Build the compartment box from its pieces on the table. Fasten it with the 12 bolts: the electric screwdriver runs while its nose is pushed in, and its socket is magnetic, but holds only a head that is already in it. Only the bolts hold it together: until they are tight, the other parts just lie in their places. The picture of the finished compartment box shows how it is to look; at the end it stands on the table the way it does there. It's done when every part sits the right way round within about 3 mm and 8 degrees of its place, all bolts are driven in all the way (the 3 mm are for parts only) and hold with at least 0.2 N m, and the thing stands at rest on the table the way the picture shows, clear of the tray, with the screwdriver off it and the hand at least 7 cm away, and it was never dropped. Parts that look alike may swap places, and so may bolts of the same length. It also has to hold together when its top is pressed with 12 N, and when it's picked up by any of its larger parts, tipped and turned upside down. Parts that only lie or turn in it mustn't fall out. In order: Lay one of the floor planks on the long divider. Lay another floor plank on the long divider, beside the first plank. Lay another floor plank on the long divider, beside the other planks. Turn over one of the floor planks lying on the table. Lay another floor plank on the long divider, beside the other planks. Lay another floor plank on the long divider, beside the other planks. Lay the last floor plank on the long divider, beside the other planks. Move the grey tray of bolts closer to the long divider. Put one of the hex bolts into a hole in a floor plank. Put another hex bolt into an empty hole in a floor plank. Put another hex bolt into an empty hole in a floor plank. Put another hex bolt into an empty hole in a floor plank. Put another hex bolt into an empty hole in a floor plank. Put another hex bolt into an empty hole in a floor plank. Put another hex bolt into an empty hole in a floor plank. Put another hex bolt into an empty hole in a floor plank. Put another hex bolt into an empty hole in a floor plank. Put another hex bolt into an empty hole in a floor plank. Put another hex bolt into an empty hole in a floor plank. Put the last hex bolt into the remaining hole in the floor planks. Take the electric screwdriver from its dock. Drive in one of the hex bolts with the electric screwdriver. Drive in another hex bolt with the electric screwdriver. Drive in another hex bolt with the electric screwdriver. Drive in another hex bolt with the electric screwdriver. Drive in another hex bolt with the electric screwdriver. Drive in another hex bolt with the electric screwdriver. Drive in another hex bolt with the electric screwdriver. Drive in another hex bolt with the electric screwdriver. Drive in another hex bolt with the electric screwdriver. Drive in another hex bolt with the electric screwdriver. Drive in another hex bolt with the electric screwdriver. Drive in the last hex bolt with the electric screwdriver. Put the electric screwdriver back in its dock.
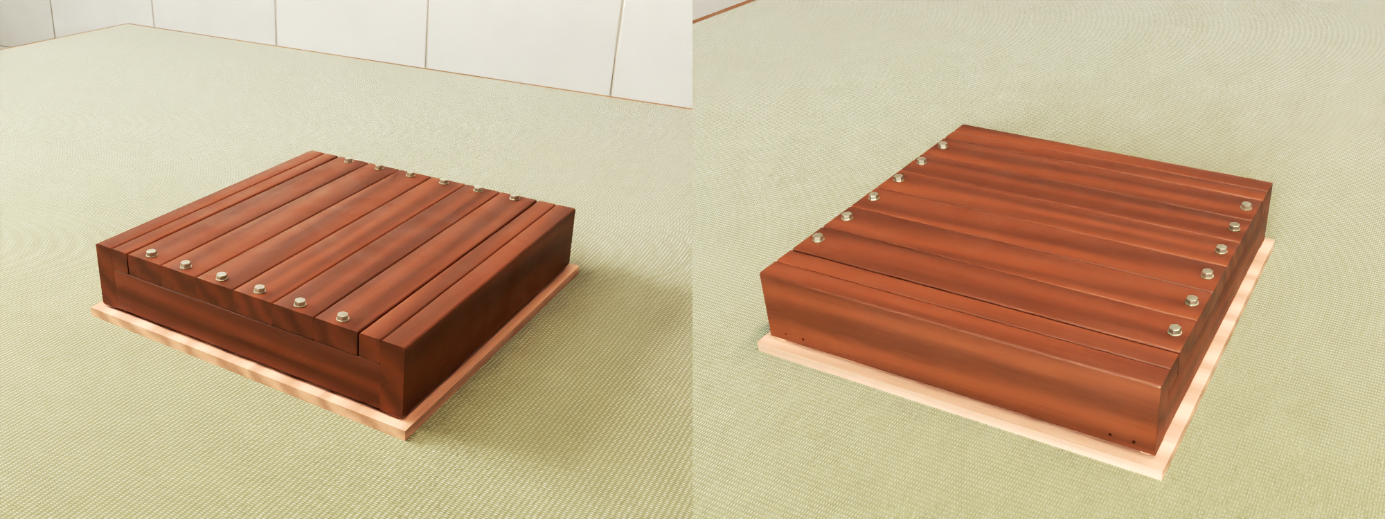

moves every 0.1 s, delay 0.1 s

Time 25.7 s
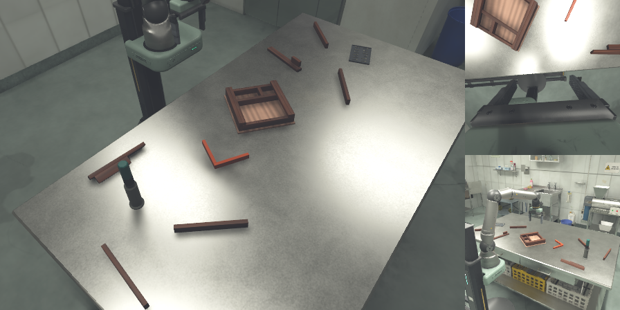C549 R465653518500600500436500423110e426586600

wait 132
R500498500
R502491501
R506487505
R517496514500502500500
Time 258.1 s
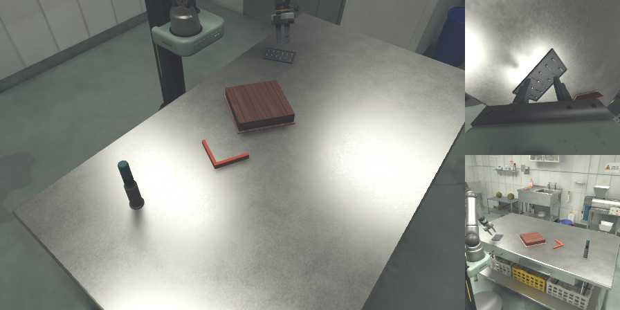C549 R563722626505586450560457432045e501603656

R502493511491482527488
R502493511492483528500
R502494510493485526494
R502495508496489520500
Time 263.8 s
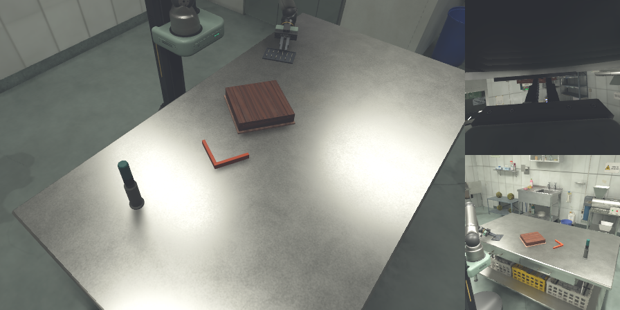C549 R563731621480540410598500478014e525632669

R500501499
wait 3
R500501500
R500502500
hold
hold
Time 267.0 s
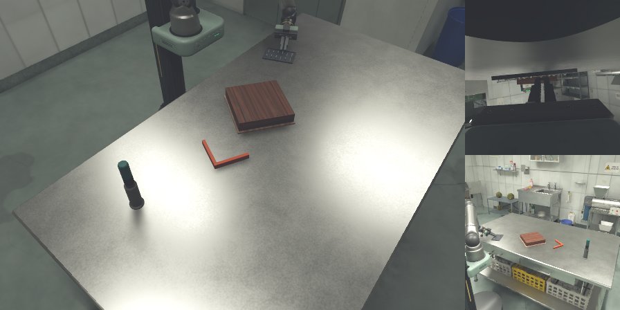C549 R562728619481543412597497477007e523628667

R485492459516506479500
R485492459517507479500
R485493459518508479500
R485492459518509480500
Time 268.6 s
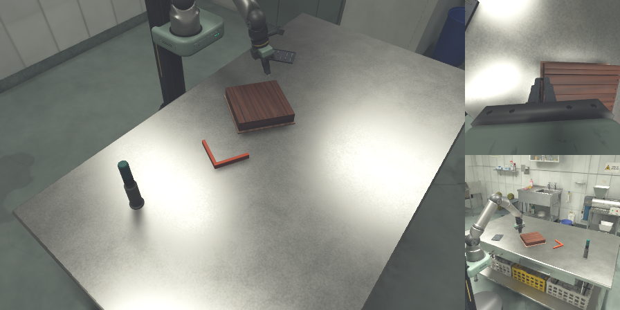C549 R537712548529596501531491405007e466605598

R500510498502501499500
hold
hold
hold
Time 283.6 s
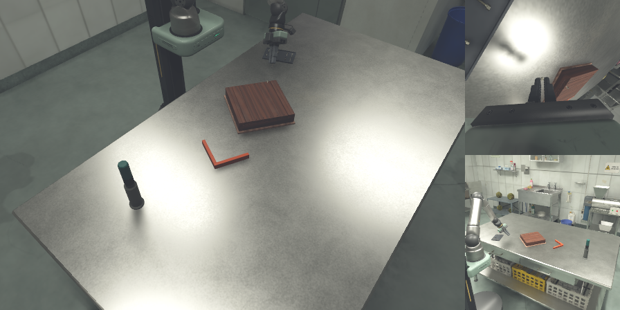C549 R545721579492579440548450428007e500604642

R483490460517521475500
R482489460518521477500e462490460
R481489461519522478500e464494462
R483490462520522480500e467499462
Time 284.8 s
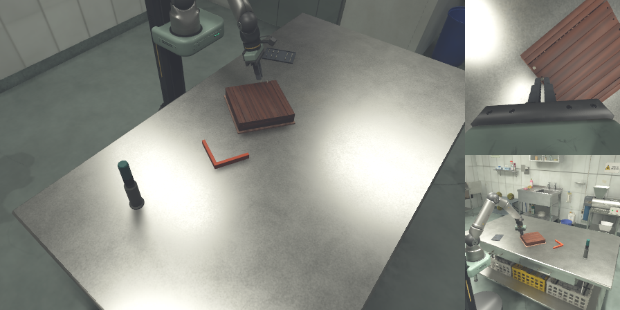C549 R530716546525595483466493406007e471600607

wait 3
R500502500
R500504500
R500505500
R500504500
R500503500
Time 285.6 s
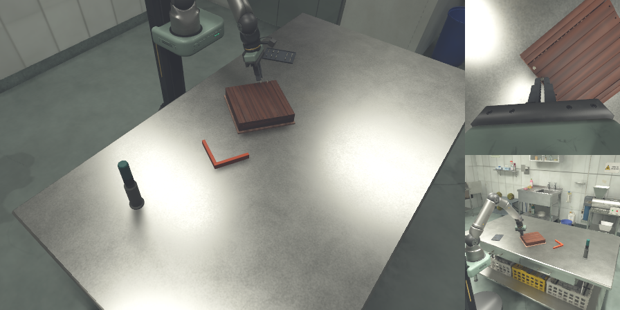C549 R530717546525595483466493406007e472600607

R500503500
hold
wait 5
R500500500
R500497500
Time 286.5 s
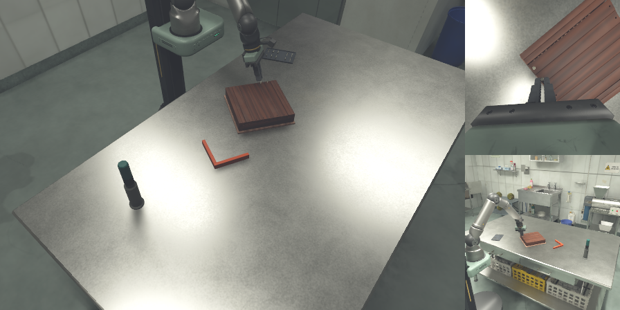C549 R530717546526595483466493406007e472601607

R499496500
R499499500
R499502500
R500503500
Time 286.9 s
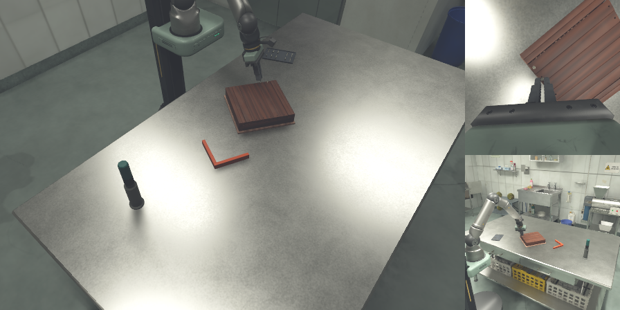C549 R530717546525595483466493406007e472600607

R500503500
R500502500
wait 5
R500500500
R500497501
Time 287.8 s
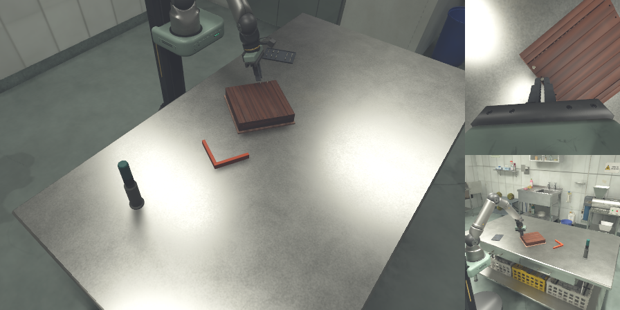C549 R530717546526595483466493406007e472600607

R500496501
hold
R500502499
R500504499
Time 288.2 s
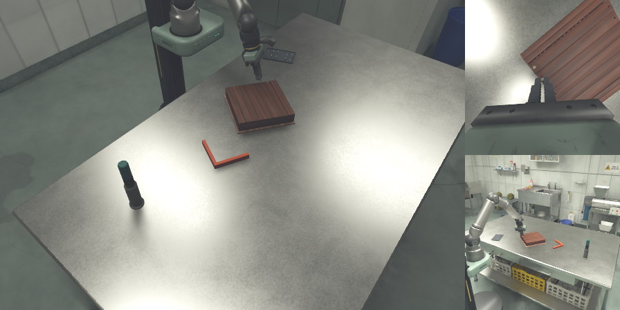C549 R530717546525595483466493406007e472600607

R500504500
hold
R500502500
hold
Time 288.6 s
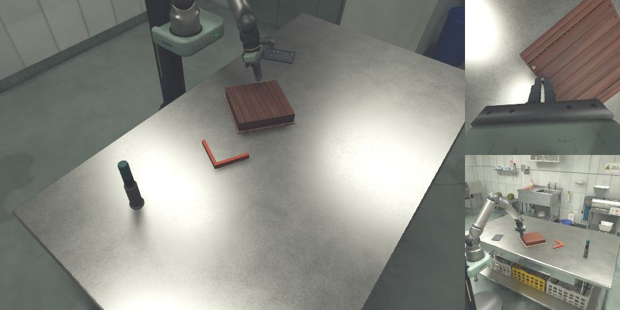C549 R530717546525595483465493406007e472600607

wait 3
R500501501
R500499501
R500497501
R500497500
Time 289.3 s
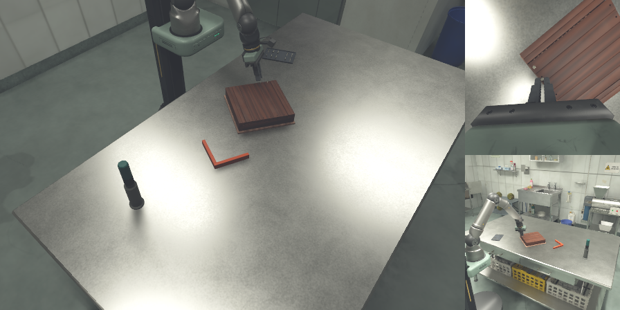C549 R530717546525595483466493406007e472600607

hold
R500502500
R500504500
hold
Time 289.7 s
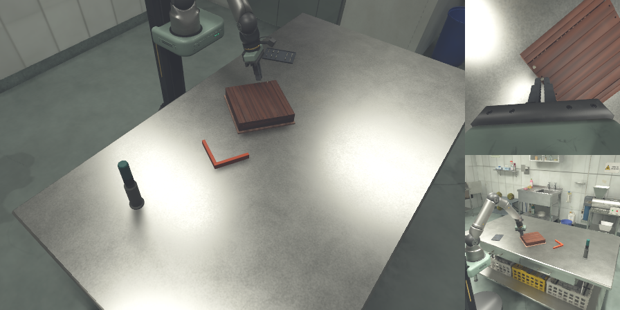C549 R530717546525595483466493406007e472600607

R500502500
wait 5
R500500500
R500497500
R500496500
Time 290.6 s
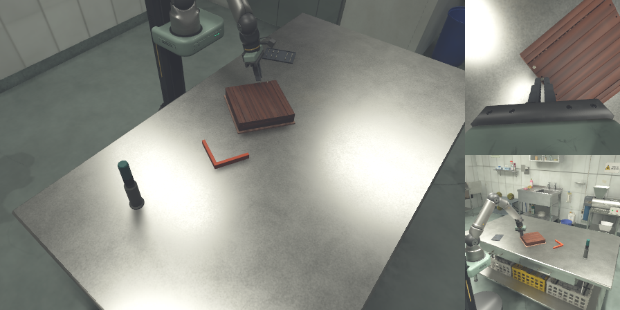C549 R530717546525595483466493406007e472600607

R501498500
R501501499
R500504500
R500504500
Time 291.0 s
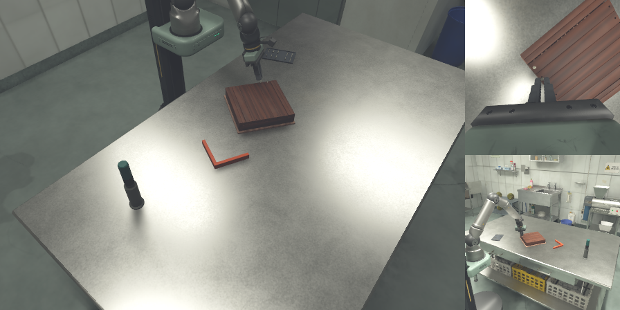C549 R530717546525595483466493406007e472600607

hold
R500502500
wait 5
R501499501500499500500
R502492504498497502500
R505490512493493506500
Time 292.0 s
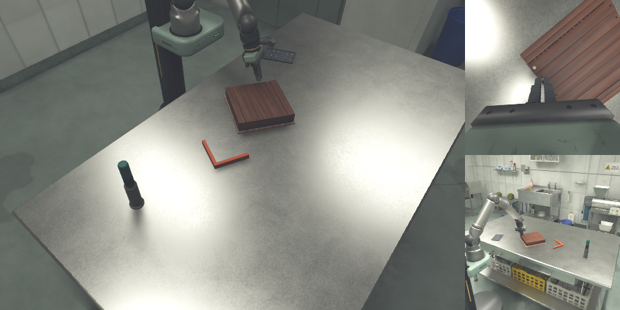C549 R530717546525595483467492406007e472600608

R511498525486486512500
R516508535481480517500e531496538
R519510539480477520500e533500538
R519509539481477521500e535504539
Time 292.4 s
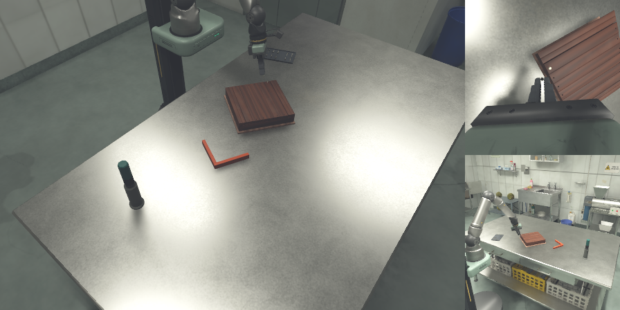C549 R535717558513593467494467406007e484598623

R519509540482478523500
R518509539483479525500
R519509539484480527500
R519508539485481528500
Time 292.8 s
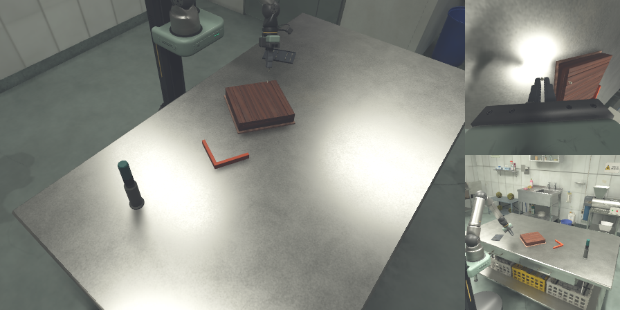C549 R544721575496583445539450422007e500603640

R518508540486482529500
R518508541487483530500
R518508541488485531500
R518508540490487531500
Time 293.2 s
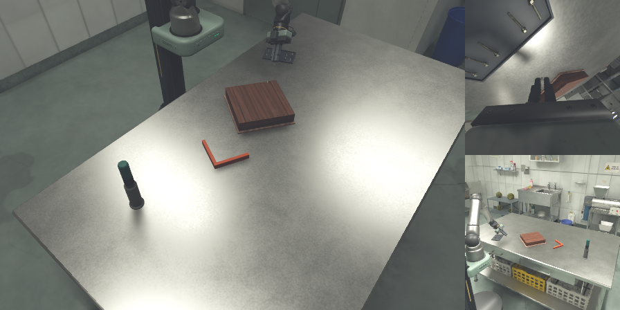C549 R551724591482566428574460445007e511612650

R517507539491489531500
R514507533492491527500
R509508522495495518500
R505508511498498510500
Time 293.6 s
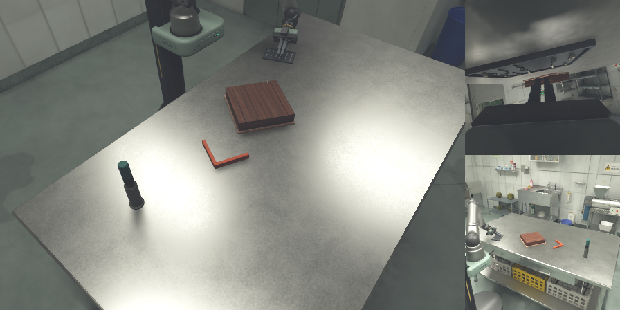C549 R558727607471544415593492464007e523627661

R502509504499499504500
R500508501
hold
hold
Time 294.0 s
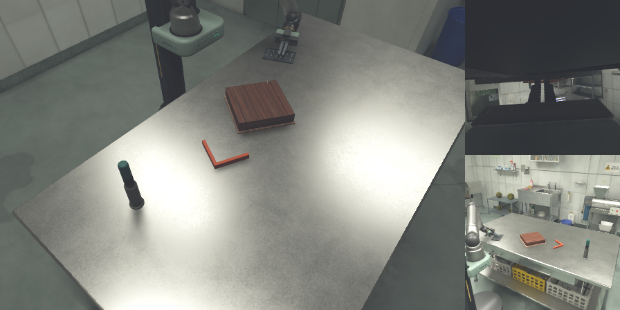C549 R559731610468539414594500466007e526633663

R500500500
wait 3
R500500500500500500504
hold
R501496501
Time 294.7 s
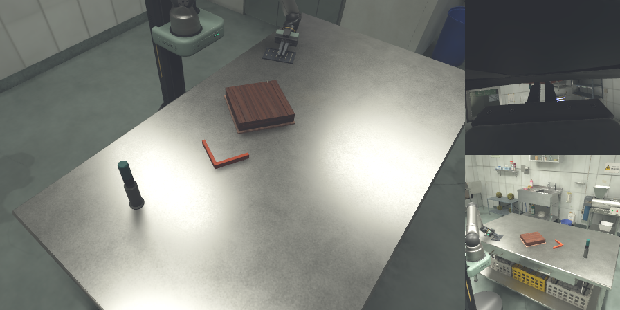C549 R559731610469539414594500466011e526633663

R501490503501500499504
R503489509505500498500
R507492517509500497500
R508496520510500497500
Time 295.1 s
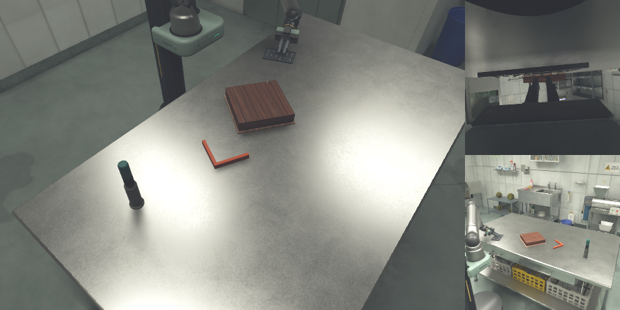C549 R560728612469543415594500466015e525630663

R507499518509500497500
R504501512506500498500
R502500505
hold
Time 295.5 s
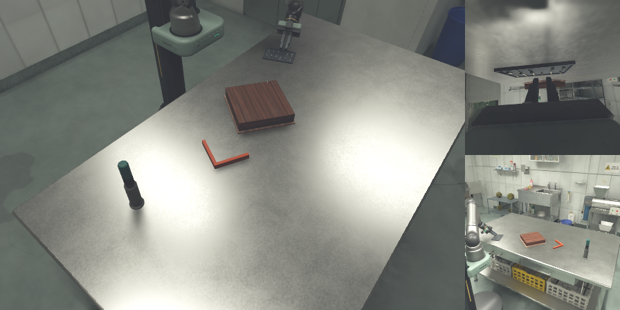C549 R563727620471554421594500466015e522626662

hold
hold
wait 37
R498501497498501500500
R494502487493504503500
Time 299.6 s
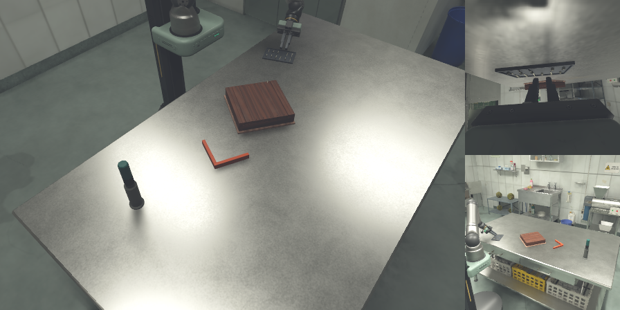C549 R563727620471554421594500466015e522626662

R492504479489506505500
R493506480490505504500
R495507487493503502500
R497508492
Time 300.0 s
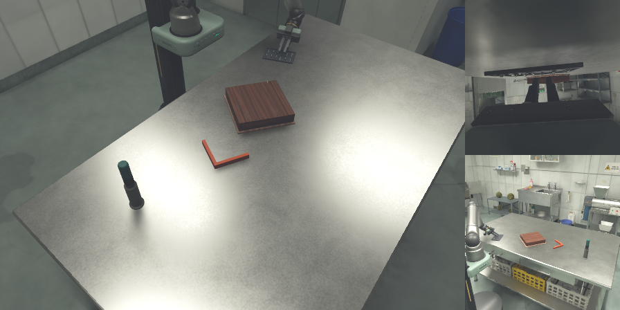C549 R560728613463542417591500459015e526632662

R498508496499500501500
hold
R500502500
hold
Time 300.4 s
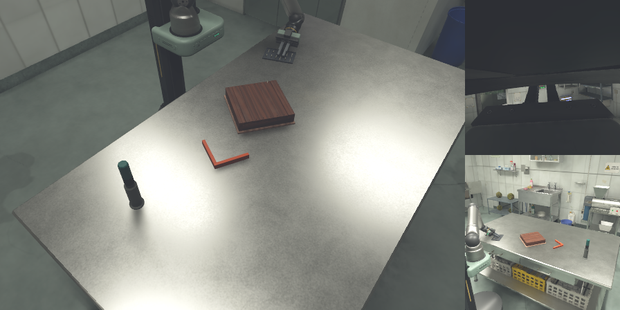C549 R559731611462539416591500459015e528635662

hold
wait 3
R500501500500500500493
hold
hold
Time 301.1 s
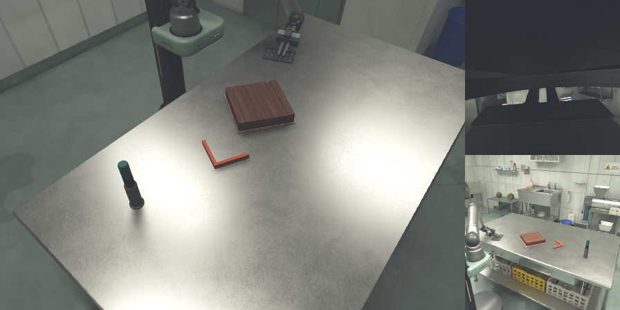C549 R559731611462539416591500459007e528636662

hold
hold
R500501500501500500497
hold
hold
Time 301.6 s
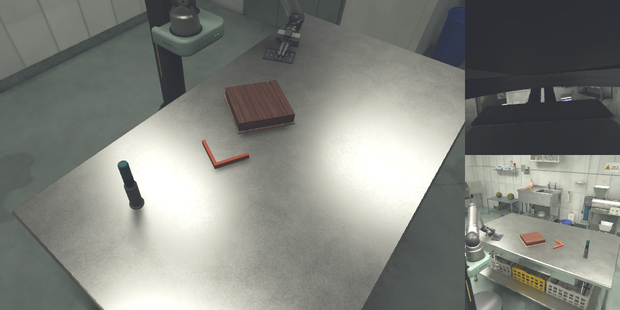C549 R559731611462539416591500459006e528636662

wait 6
R499498499501500499500
R497491495503500497500
R494486486508500494500
R488488472515501490500
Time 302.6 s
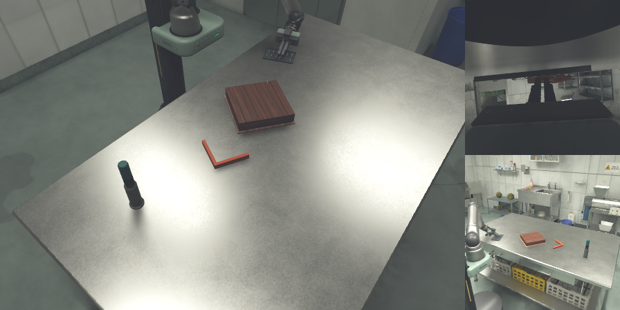C549 R558729609463543417591498459006e526633661

R483491461519502487500
R481493458521502485500
R482492458522502485500
R482491458523503485500
